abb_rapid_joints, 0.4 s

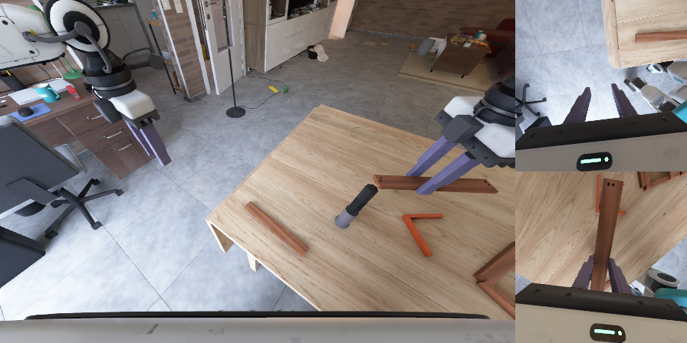R joints 108 76 -93 115 -80 101 133, 378 -367 258, 0 0 -100, -100 6 0, 35. L joints 110 50 -101 99 -77 93 12, 464 256 258, 0 0 -100, -60 -80 0, 50. Torso joints 365. Base. Head 0 50. Camera 147 -1 569, 64 0 -77, 0 -100 0
T_ROB_R: MoveAbsJ [107.8,76.2,-93.0,114.9,-80.2,101.2,132.8], vmax, fine, tool0;
T_ROB_R: g_MoveTo 34.7;
T_ROB_L: MoveAbsJ [110.4,49.9,-101.3,99.4,-76.6,92.5,11.6], vmax, fine, tool0;
T_ROB_L: g_MoveTo 50.1;
Set_torso [364.5];
Set_base [0.0,0.0,0.0];
Set_head [-0.1,50.0];

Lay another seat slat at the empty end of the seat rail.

T_ROB_R: MoveAbsJ [107.2,73.4,-92.9,113.4,-80.1,100.6,132.7], vmax, fine, tool0;
T_ROB_R: g_MoveTo 0.2;
T_ROB_L: MoveAbsJ [110.9,52.8,-101.4,101.6,-77.1,92.8,12.6], vmax, fine, tool0;
Set_base [0.0,0.0,-11.1];
